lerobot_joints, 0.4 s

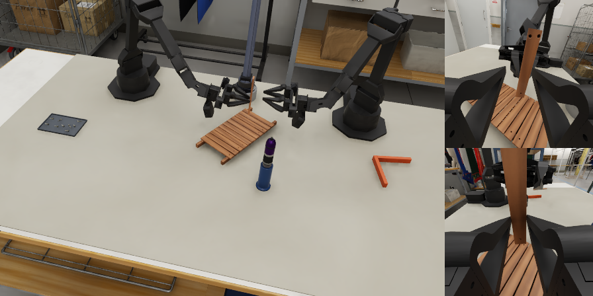R joints 60 16 119 131 44 -150, 232 36 150, -3 98 -19, 100 4 5, 19. L joints 43 -1 143 128 62 -148, 244 101 185, 4 -100 -4, -100 -5 5, 36. Camera 1261 138 887, -72 -12 -69, -21 98 4
{"right_j1.pos": 59.8, "right_j2.pos": 16.2, "right_j3.pos": 118.6, "right_j4.pos": 131.2, "right_j5.pos": 43.7, "right_j6.pos": -150.2, "right_grip.pos": 29, "left_j1.pos": 43.4, "left_j2.pos": -0.7, "left_j3.pos": 142.7, "left_j4.pos": 127.9, "left_j5.pos": 61.9, "left_j6.pos": -148.2, "left_grip.pos": 54}

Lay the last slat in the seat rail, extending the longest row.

{"right_j1.pos": 58.1, "right_j2.pos": 17.7, "right_j3.pos": 114.1, "right_j4.pos": 116.0, "right_j5.pos": 44.8, "right_j6.pos": -149.6, "right_grip.pos": 23, "left_j1.pos": 30.6, "left_j2.pos": -15.3, "left_j3.pos": 150.5, "left_j4.pos": 114.8, "left_j5.pos": 56.0, "left_j6.pos": -128.9, "left_grip.pos": 54}
